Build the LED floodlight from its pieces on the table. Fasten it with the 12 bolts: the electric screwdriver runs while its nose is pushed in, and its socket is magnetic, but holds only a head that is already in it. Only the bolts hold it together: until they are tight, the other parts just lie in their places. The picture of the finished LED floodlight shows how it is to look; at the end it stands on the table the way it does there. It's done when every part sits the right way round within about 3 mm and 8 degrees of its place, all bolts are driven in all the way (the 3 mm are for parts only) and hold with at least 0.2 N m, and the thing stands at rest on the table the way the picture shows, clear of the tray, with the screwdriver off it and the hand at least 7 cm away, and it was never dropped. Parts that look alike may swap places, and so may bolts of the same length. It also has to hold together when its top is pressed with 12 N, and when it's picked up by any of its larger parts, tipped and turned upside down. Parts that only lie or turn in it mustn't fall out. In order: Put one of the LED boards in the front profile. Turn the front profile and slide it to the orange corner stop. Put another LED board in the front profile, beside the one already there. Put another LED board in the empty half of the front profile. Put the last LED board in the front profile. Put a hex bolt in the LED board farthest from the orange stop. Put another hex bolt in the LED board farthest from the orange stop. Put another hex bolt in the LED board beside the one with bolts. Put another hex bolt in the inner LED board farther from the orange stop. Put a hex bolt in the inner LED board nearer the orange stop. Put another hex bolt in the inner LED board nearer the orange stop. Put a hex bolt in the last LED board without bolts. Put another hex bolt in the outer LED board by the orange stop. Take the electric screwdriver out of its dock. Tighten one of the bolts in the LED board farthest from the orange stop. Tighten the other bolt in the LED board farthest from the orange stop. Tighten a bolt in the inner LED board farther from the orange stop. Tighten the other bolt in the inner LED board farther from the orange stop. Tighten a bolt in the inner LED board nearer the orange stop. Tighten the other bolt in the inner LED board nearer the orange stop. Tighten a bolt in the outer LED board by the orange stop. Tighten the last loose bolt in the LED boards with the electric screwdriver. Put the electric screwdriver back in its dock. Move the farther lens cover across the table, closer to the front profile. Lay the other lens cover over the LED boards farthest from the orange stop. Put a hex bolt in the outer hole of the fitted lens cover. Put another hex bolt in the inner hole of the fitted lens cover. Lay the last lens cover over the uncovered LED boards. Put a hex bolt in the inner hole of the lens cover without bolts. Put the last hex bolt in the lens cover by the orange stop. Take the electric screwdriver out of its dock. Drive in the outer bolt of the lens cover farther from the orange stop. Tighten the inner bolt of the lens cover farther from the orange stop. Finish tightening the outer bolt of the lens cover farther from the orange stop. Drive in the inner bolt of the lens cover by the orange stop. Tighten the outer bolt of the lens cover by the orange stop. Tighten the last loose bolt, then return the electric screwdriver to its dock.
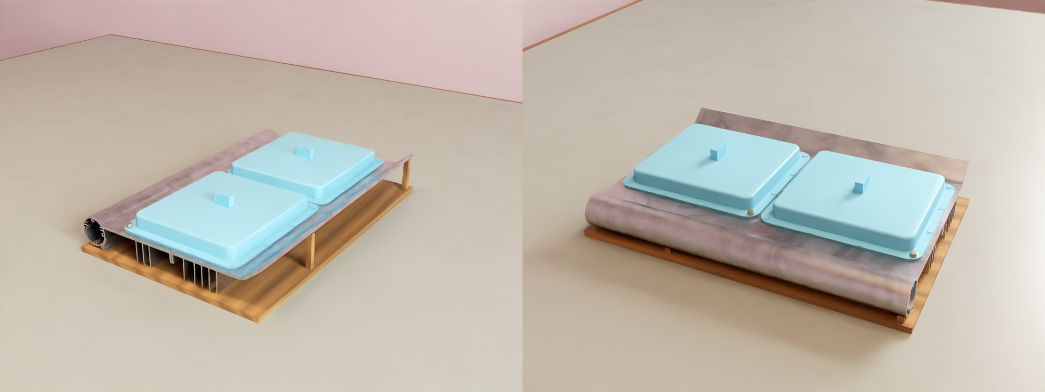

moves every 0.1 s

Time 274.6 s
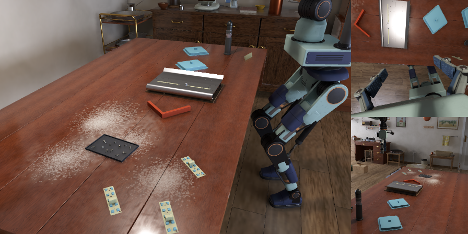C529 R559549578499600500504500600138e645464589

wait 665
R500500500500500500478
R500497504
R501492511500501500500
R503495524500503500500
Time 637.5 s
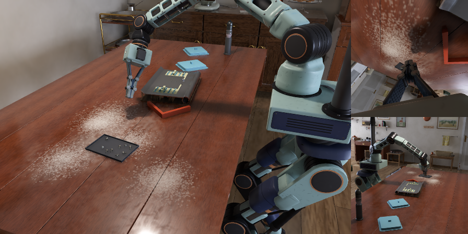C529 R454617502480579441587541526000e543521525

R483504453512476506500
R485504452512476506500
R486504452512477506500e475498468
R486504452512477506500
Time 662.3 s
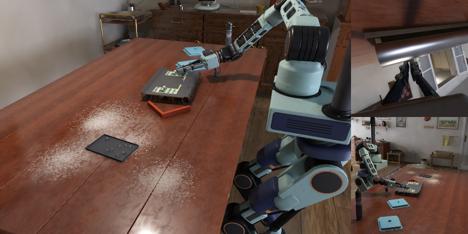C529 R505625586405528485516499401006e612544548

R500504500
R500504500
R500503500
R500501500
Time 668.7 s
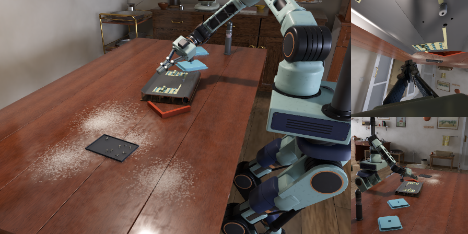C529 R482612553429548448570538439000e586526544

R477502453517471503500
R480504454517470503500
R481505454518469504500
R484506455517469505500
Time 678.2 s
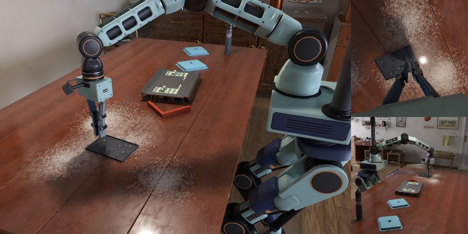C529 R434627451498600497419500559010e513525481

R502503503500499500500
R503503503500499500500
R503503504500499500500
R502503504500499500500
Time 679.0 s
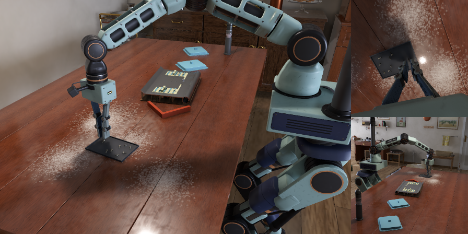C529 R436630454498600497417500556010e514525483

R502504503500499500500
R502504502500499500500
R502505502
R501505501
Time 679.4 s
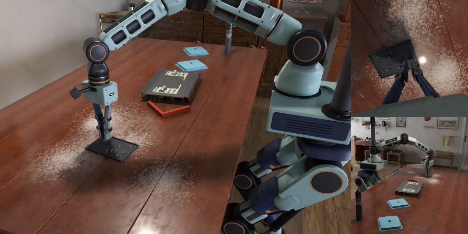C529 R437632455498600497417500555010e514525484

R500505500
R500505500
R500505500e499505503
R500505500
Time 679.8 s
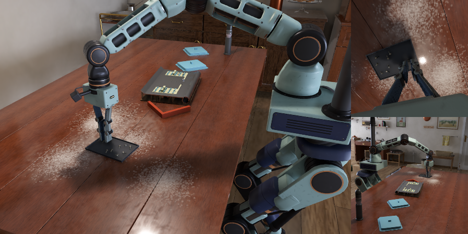C529 R437634455498600497417500555010e513526485

R500504500
R500500500
hold
hold
hold
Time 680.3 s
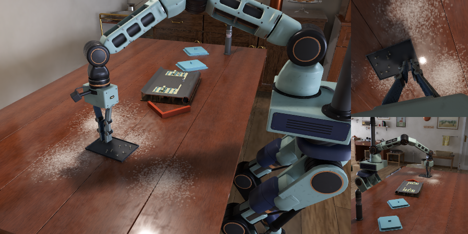C529 R437634455498600497417500555010e513527485

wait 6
R500500500500500500495
R500500500500500500495
R500500500500500500495
hold
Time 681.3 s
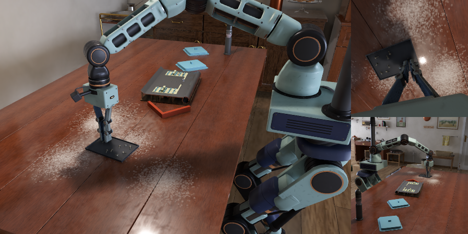C529 R437634455498600497417500555006e513527485

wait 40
R500499500
R503492502499501499500
R508484504498504497500
R521484510495510493500
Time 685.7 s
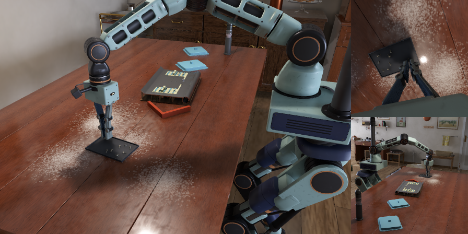C529 R439631456500600495418503557006e515525486

R535491516491517489500
R544494520488523486500
R548495519486526484500
R547494517485528483500
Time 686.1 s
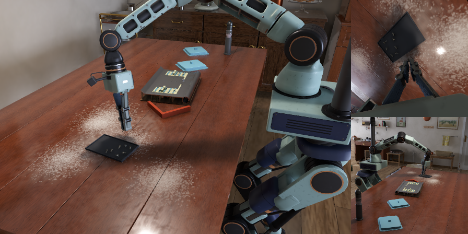C529 R454628462512597480438523575006e523520500

R543493515485529483500
R539491512485529482500
R536490509484530482500e529504539
R530488508484530483500
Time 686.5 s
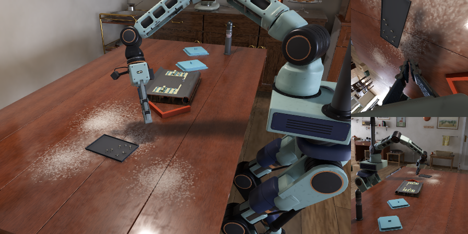C529 R475624467518584448488554583006e536519516

R526486508485530484500
R521485508485530484500
R518485509485530485500
R513485512485531485500
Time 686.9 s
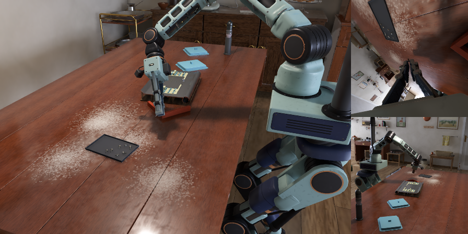C529 R484618470508568427531567567006e551518529

R510485513485530485500
R507485516485530486500e540504522
R505486518484530487500
R504487523484530488500
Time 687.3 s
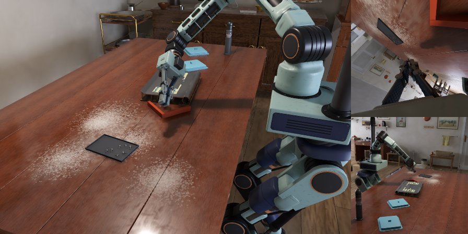C529 R488612475483551416568568527006e569519537

R502490525485530488500
R502492530485530488500
R503493534484530488500
R503495538484530489500
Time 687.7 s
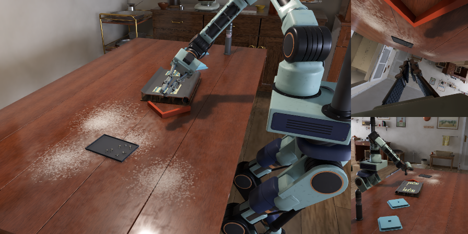C529 R489607489448535422580552470006e588519541

R504497541484531490500
R508500543484531491500
R511504545484530491500
R514509546484530491500e549514499
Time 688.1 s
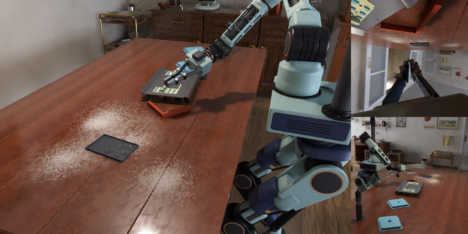C529 R493607508421528446561529426006e608522542

R517513546484530492500
R520516543485528493500
R519518536488523494500
R514519525492516496500
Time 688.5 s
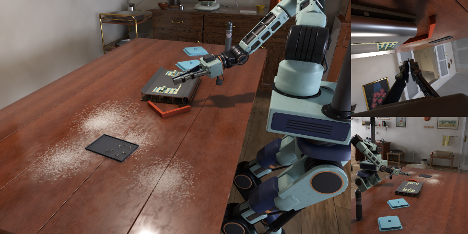C529 R500612525408527473530507405006e627530539

R509517514496509498500
R504511507498505499500
hold
hold
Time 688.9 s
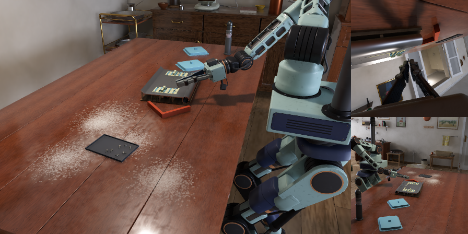C529 R504618530406528483517500402006e632536539

hold
hold
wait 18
R499501503
R496503510
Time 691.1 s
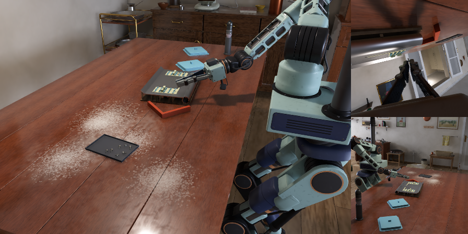C529 R504618530406528483518500402006e632535539

R494506516
R493508518
R494508517
R495508514
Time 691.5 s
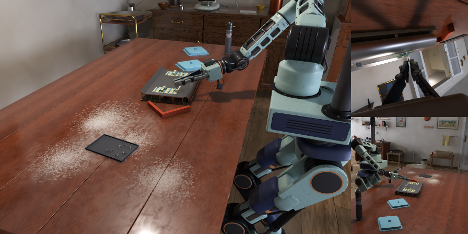C529 R501621537406528483518500402006e626536542

R497507509
R499507505
R500505502
R500504501
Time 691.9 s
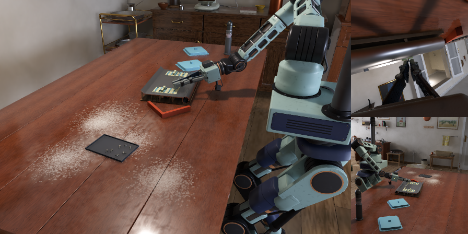C529 R500624541406528483518500402006e625538543

hold
hold
hold
hold
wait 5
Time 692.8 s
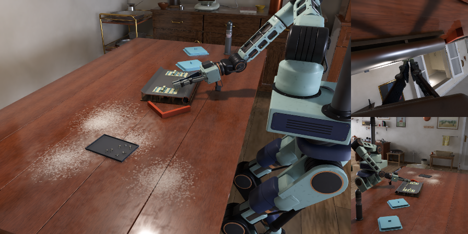C529 R500624541406528483518500402006e625539543

R499500500500500501500
hold
hold
hold
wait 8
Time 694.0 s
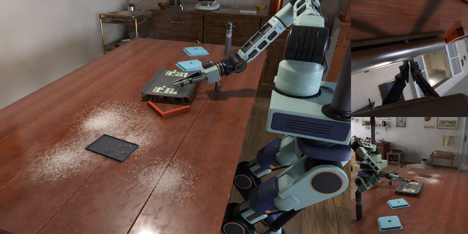C529 R500624541405528483518500402006e625540543

R500502500
R500505500
R500505500
R500503500
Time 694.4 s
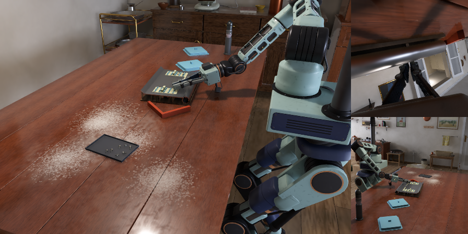C529 R500626541405527483518500402006e625541544

hold
hold
hold
hold
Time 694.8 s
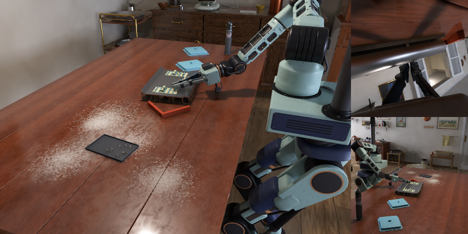C529 R500626541405527483518500402006e625541544

hold
hold
hold
hold
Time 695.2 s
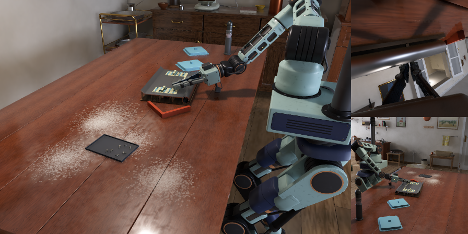C529 R500626541405527483518500402006e625541544

hold
hold
hold
hold
hold
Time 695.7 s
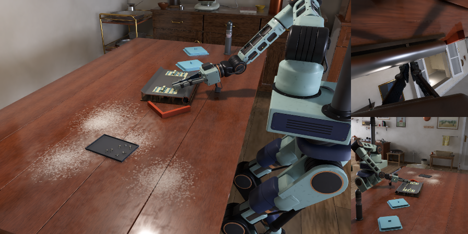C529 R500626541405527483518500402006e625541544

hold
hold
hold
hold
hold
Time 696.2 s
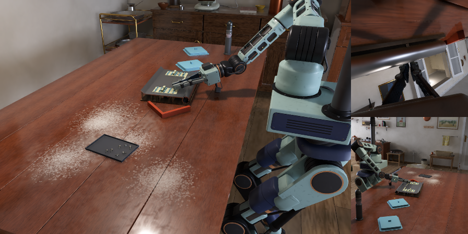C529 R500626541405527483518500402006e625541544

hold
hold
hold
hold
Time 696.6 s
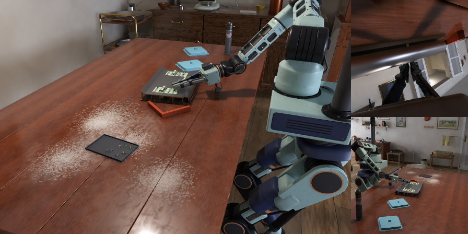C529 R500626541405527483517500402006e625541544

hold
hold
hold
hold
hold
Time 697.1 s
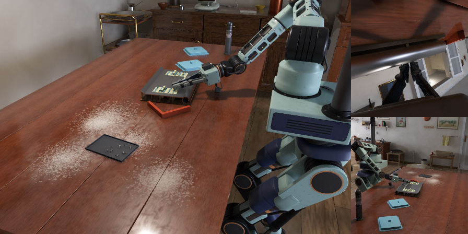C529 R500626541405527483517500402006e625541544

hold
hold
hold
hold
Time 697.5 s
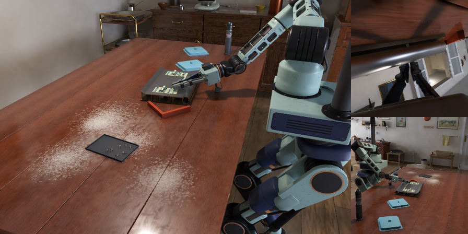C529 R500626541405527483517500402006e625541544

hold
hold
hold
hold
